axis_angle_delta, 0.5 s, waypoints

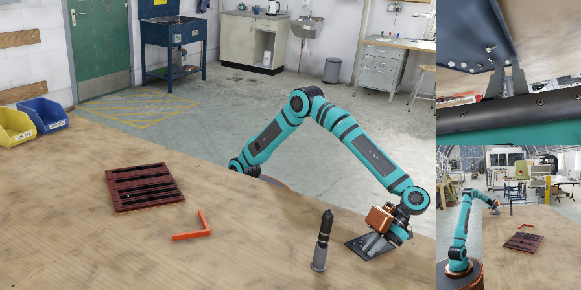R 534 719 21, 62 -38 -69, 53 85 1, 13. Base. Camera 1670 808 858, -77 -47 -43, -54 84 5

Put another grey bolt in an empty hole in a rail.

position: 0.0 0.1 -0.4; rotation: -0.79 0.62 -0.01 0.7; gripper: 0.7
base: 0.0 0.0 0.0
